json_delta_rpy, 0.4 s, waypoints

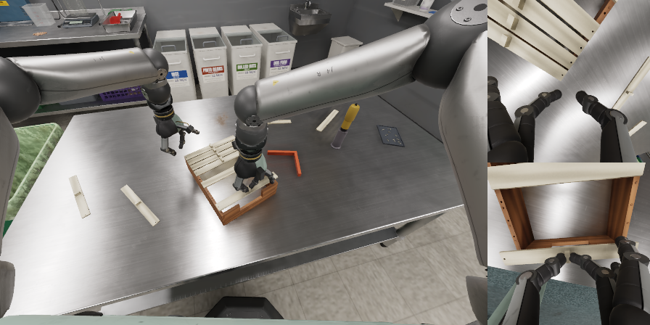R 483 -8 127, -1 0 -100, 57 -82 -1, 2, tips 0 -12 144, 23 78 145, 0 8 146, -23 77 145. L 644 264 133, -1 1 -100, -91 42 1, 22, tips 0 20 145, 23 -102 129, 0 -19 146, -23 -102 130. Base. Camera 135 3 639, 66 1 -75, 2 -100 0

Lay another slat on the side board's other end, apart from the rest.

{"right": {"position": {"x": 0.2, "y": -1.0, "z": -2.3}, "rotation": {"roll": 0.1, "pitch": 0.0, "yaw": -0.2}, "grip": 0.00, "thumb": {"thumb_x": 0.0, "thumb_y": 11.7, "thumb_z": -5.3}, "index": {"index_x": 0.0, "index_y": -0.1, "index_z": 0.1}, "middle": {"middle_x": 0.0, "middle_y": -16.6, "middle_z": -9.0}, "ring": {"ring_x": 0.0, "ring_y": 0.7, "ring_z": -0.1}}, "left": {"position": {"x": 0.0, "y": -0.1, "z": 0.1}, "rotation": {"roll": 0.1, "pitch": 0.0, "yaw": 0.0}, "thumb": {"thumb_x": 0.0, "thumb_y": -0.8, "thumb_z": 0.1}, "index": {"index_x": 0.0, "index_y": -0.1, "index_z": -0.1}, "middle": {"middle_x": 0.0, "middle_y": 0.1, "middle_z": -0.1}, "ring": {"ring_x": 0.0, "ring_y": -0.1, "ring_z": 0.3}}}
